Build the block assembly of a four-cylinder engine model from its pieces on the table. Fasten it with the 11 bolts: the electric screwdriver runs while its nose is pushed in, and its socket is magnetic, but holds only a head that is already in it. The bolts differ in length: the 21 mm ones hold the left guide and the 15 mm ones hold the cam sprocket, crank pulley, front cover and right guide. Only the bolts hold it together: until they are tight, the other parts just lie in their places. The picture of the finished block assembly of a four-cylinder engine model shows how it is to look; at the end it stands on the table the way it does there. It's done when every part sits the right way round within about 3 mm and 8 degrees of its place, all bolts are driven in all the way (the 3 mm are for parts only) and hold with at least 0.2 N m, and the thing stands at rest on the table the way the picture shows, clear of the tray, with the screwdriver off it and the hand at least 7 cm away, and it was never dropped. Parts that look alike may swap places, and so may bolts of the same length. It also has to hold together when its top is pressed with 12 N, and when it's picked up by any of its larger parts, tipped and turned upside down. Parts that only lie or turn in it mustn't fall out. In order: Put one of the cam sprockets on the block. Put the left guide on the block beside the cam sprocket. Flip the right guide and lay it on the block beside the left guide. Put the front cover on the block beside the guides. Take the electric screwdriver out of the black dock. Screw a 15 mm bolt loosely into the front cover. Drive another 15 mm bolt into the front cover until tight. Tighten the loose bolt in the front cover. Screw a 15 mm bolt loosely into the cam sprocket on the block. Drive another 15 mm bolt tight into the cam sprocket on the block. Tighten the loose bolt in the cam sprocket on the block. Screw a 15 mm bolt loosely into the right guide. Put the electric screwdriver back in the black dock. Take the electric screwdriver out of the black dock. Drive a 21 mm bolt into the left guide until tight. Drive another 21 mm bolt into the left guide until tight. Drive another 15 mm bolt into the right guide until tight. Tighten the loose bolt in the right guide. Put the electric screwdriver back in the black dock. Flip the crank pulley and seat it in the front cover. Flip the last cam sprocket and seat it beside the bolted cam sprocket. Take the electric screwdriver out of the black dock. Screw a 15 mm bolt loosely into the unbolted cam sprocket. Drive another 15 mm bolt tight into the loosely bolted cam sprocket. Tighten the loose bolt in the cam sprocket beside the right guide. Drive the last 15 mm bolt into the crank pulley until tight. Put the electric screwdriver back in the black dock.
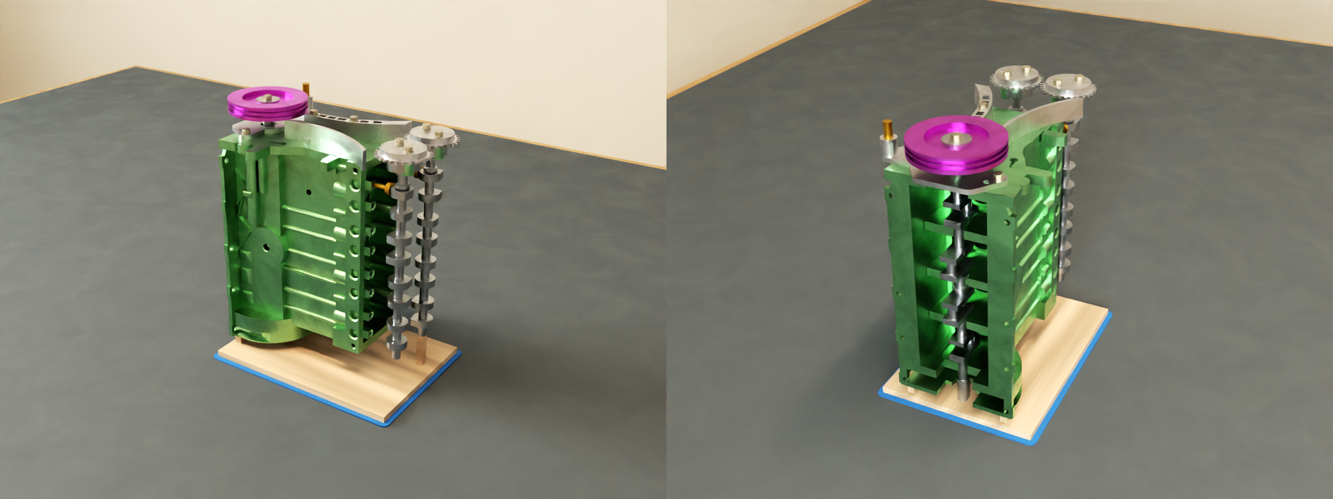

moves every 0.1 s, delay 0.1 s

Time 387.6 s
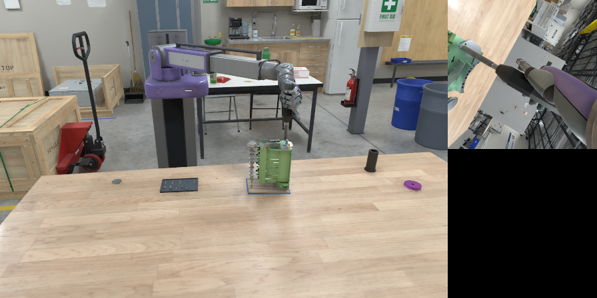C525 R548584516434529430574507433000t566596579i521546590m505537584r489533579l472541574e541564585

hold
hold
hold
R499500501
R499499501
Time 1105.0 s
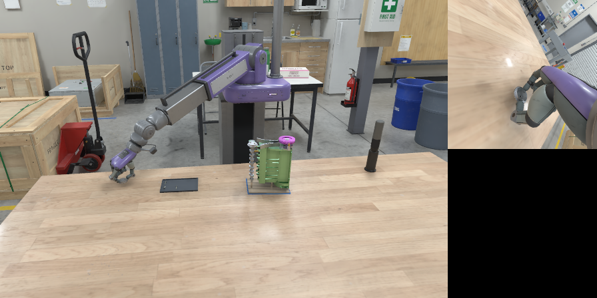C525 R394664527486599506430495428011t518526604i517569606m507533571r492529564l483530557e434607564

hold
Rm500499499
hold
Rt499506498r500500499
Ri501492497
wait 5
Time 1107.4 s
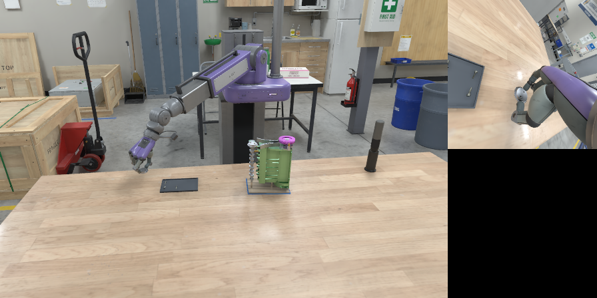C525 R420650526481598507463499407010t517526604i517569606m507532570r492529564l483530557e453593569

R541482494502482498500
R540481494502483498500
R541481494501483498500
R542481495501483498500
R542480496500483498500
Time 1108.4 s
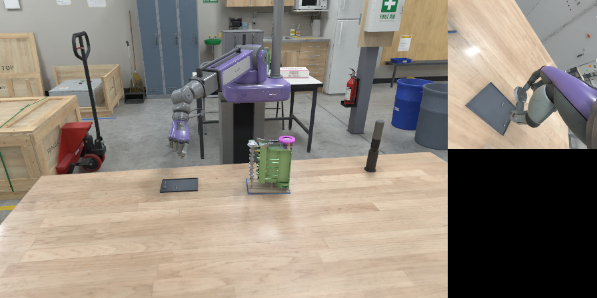C525 R460631520482598498523503403010t517526604i517569606m507532570r492529564l483530557e474576568

R538480498499483498500
R537479499499482498500
R537479499499482498500t499505498
R538479500499482498500
R539480501499483498500
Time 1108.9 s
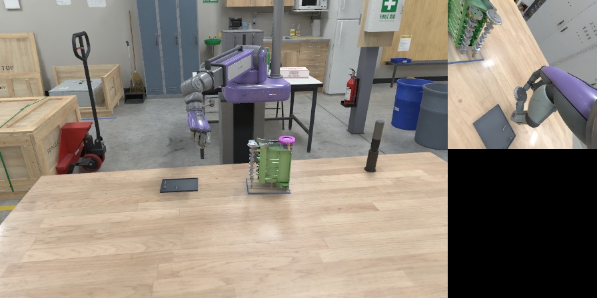C525 R478622519484598493548501412010t517526604i517569606m507532570r492529564l483530557e480569568

R540482502499483498500
R541484503499483498500
R541485503499482498500
R541484504500482498500
R541485505500483498500
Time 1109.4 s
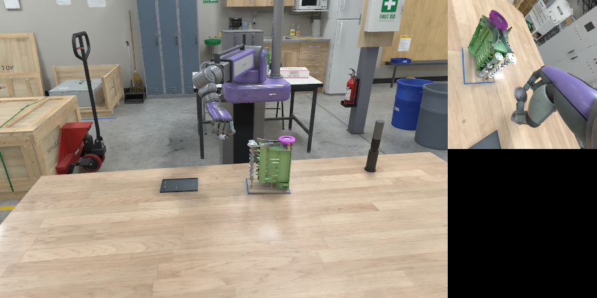C525 R500613520490599486574498433010t517526604i517569606m507532570r492529564l483530557e492562566

R541487506500483497500
R539488507500483497500
R536490507500484497500
R528497506500488498500
R518507503501493498500
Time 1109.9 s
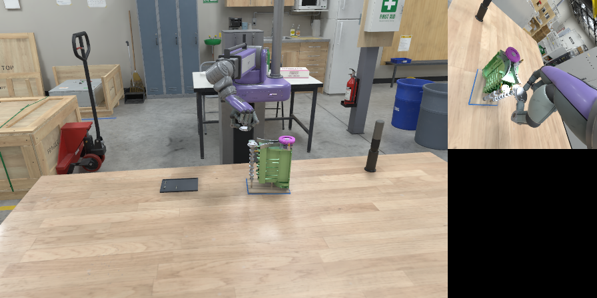C525 R519607522497599484589496456010t517526604i517569606m507532570r492529564l483530557e502559564

R508510501
R503506500500499499500
hold
hold
hold
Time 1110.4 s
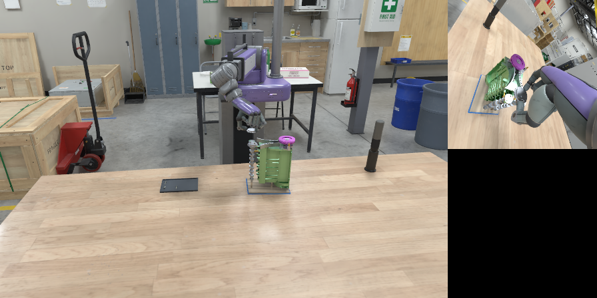C525 R523610523499599484591495459010t517526604i517569606m507532570r492529564l483530557e503561563

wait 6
Rt500505499
hold
Ri501492496
hold
hold
Rt500506498
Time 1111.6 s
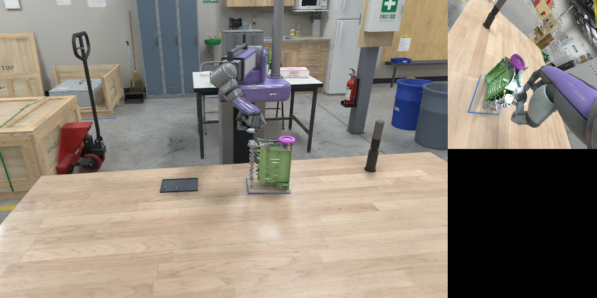C525 R523610523499599484591495459010t517525605i517569606m507532570r492529564l483530557e503561563

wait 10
Ri501493497
hold
hold
hold
R500504501t500506497
R501511501
R501515501
R500516500500501500500
R500513500
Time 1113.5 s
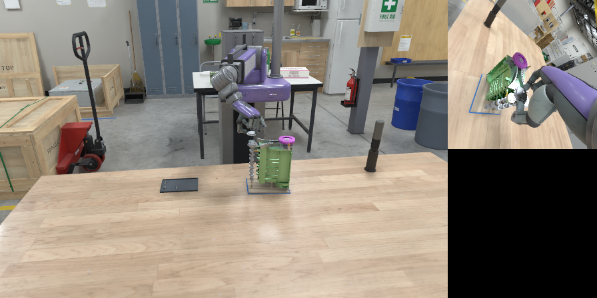C525 R523614523499599484591495459010t517525604i517569606m507532570r492529564l483530557e503564563

R500510501
R500505501
R500502501
hold
hold
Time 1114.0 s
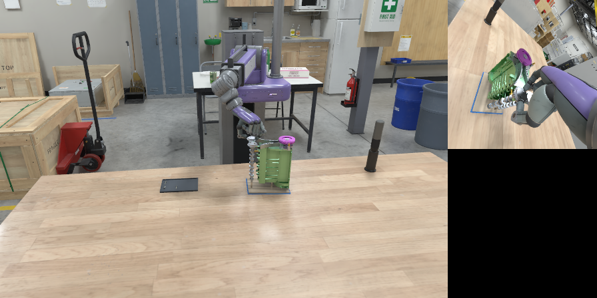C525 R523618523499599484591495459010t517525604i517569606m507532570r492529564l483530557e503568563

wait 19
R499500501
R499502503
R498503504501500500500
R499502502
hold
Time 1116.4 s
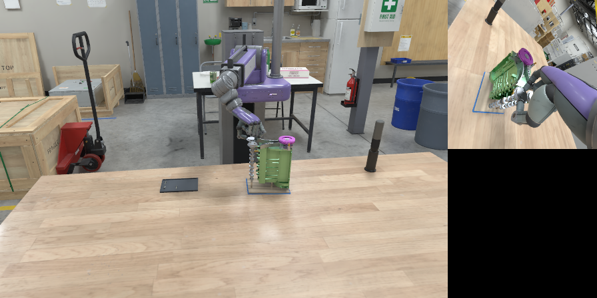C525 R523619524498599485591495458010t517525604i517569606m507532570r492529564l483530557e503569564

R501500500
R500500500
R500500500
R500500499
hold
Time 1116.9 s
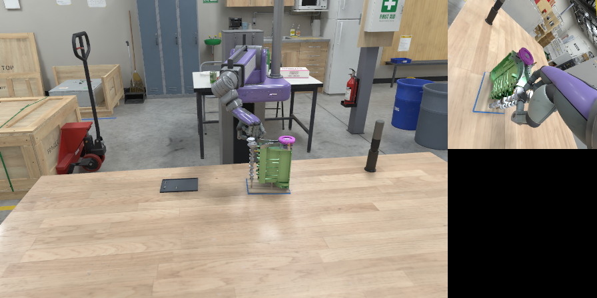C525 R523620523498599485591495459010t517525604i517569606m507532570r492529564l483530557e503569563

R500501500
R500501500
R500499500
R499499501
hold
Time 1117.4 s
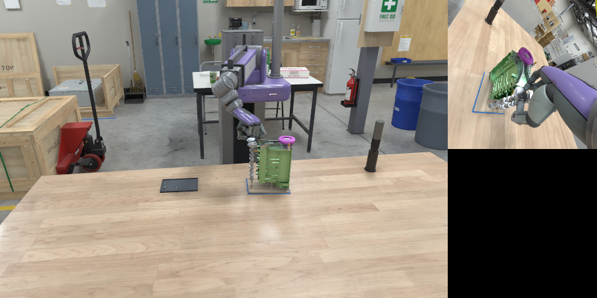C525 R523620523498599485591495459010t517525604i517569606m507532570r492529564l483530557e503569563

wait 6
R500500500
hold
R500500499
hold
hold
hold
R499500501
hold
hold
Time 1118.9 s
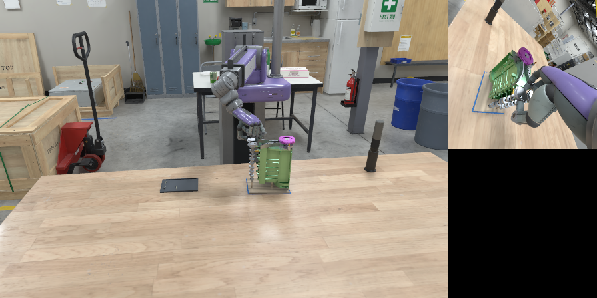C525 R523620523499599485591495459010t517526604i517569606m507532570r492529564l483530557e503569563

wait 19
R499500502
hold
R499500501500501500500
hold
hold
hold
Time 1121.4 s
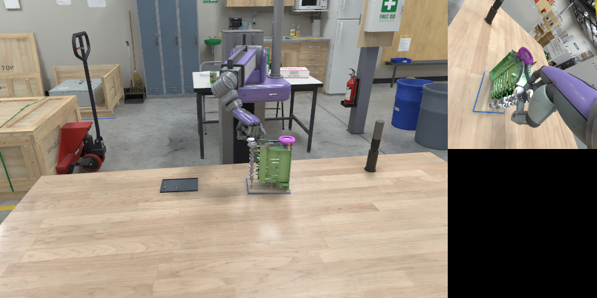C525 R523620523498599485591495458010t517526604i517569606m507532570r492529564l483530557e503569563

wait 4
Rt500505499i501494498l500501500
Rt500502499i500497499l501500500
Rt500499500i500501500r500500501l500499500
Rr500500501l500499500
Ri500501500r500500499
R500500501t500498500i500502500r500500499
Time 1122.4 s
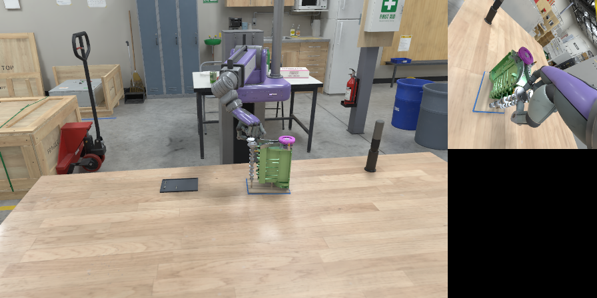C525 R523620523498599485590495458011t517525604i517570605m507532570r492529565l482530557e503569563

Rt500497500i500503500
Rt499496501i499505500
Rt499498501
Rm500500502r500500501l500501502
Rm500502508r499501507l500501505
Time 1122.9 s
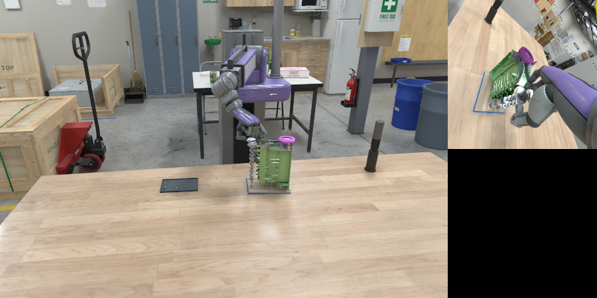C525 R523620523498599485590495458017t516521605i517575605m507532570r492529564l482530557e503569564

Ri500499500m499501511r499500506l500501510
Rt501500500m499502511l500501506
Rm499503508r500500506
Rm500503506l501501502
Rm500501503r500501503l501501503
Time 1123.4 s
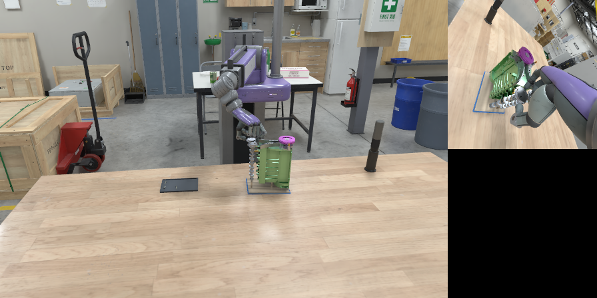C525 R523620523498599485590495458019t517521605i517575605m506535584r492529573l482531564e503569564

Rm500501502r500502503l500501506
hold
Rr500501502
R500495500
R500490500
